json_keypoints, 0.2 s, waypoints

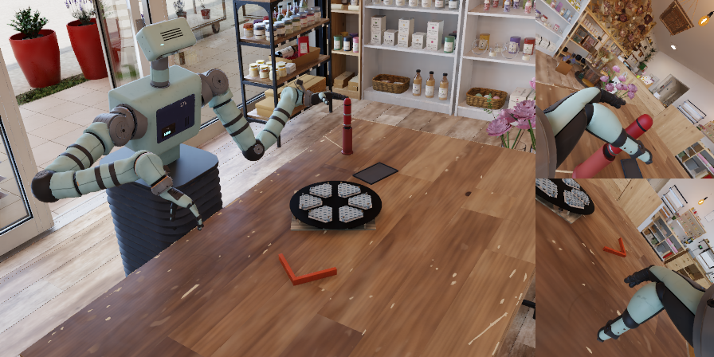R 454 -319 149, 1 0 -100, 98 17 1, 81, tips 13 -11 103, 18 87 105, 3 89 105. L 438 568 213, 94 -34 -1, -34 -94 6, 81, tips 13 11 103, 18 -86 105, 3 -90 105. Base. Camera 1488 -1212 1007, -55 68 -48, 80 60 -7
{"right": {"points": [453.1, -319.7, 268.7, 404.4, -328.1, 148.4, 503.5, -310.6, 149.1], "thumb": [13.0, -10.5, 103.0], "index": [17.6, 87.4, 104.8], "middle": [3.1, 89.1, 105.3]}, "left": {"points": [325.4, 608.7, 213.7, 421.0, 520.6, 216.0, 455.3, 615.0, 210.0], "thumb": [12.8, 10.9, 103.1], "index": [17.8, -85.6, 105.4], "middle": [3.4, -89.8, 105.3]}, "base": [0.0, 0.0, 0.000]}

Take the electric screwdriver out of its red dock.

{"right": {"points": [453.2, -319.7, 268.5, 404.4, -328.2, 148.2, 503.5, -310.6, 148.9], "thumb": [13.2, -10.6, 103.0], "index": [17.6, 88.8, 104.0], "middle": [3.1, 89.3, 105.2]}, "left": {"points": [325.4, 609.4, 174.6, 421.2, 521.4, 176.8, 455.3, 615.9, 170.6], "thumb": [12.9, 10.4, 103.5], "index": [17.4, -88.5, 104.8], "middle": [3.4, -89.4, 105.0]}, "base": [0.0, 0.1, 0.000]}
